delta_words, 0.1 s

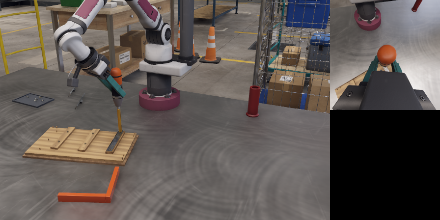R -154 389 1007, 43 79 43, 71 -1 -70, 34. Camera 1318, 0 41 91, 100 1 0

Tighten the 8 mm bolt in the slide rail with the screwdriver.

R down 4 tipaway 0 close 10
